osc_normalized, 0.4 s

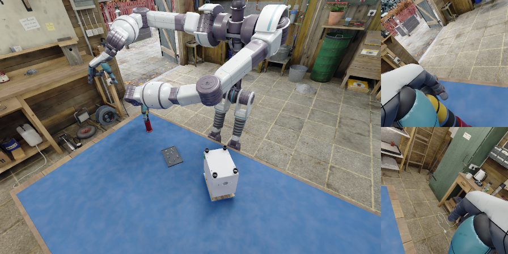R 632 -534 414, 10 -6 -99, 66 -74 11, 85, tips 21 -14 152, 21 130 153, 8 54 92. L 494 -397 142, 0 0 -100, 70 71 0, 75, tips 21 -10 153, 33 -106 155, 9 -106 154. Base. Camera 1087 481 843, -60 -49 -64, -60 80 -5

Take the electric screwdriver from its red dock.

[0.000, 0.000, 0.000, 0.000, 0.000, 0.000, -0.43, 0.000, 0.000, 0.000, 0.000, 0.000, 0.000, 0.000, 0.000, 0.000, 0.001, 0.002, -0.083, 0.000, 0.000, 0.000, -0.25, -0.001, -0.006, 0.000, 0.001, 0.006, 0.000, 0.000, 0.010, 0.000, 0.000, 0.000, 0.000]
